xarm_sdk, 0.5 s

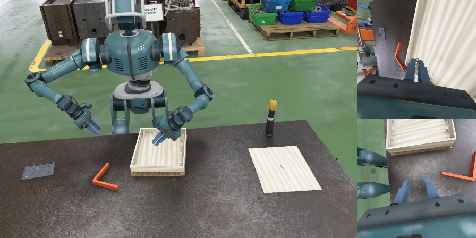R 407 -176 148, -1 59 -81, 100 1 0, 39. L 501 108 119, 1 -71 -71, 6 71 -71, 9. Base. Camera 1710 175 1035, -84 3 -55, 7 100 -4
right.set_servo_cartesian([406.7, -176.1, 147.6, -179.9, -36.4, 90.6])
right.set_gripper_position(299)
left.set_servo_cartesian([501.4, 108.2, 118.5, -135.0, 2.9, 177.8])
left.set_gripper_position(71)
base.move(0.0, 0.0, 0.0)

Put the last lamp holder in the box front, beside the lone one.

right.set_servo_cartesian([405.3, -260.1, 153.0, -180.0, -2.7, 90.4])
left.set_servo_cartesian([572.9, 163.0, 101.6, -171.7, 1.5, 173.5])
left.set_gripper_position(0)
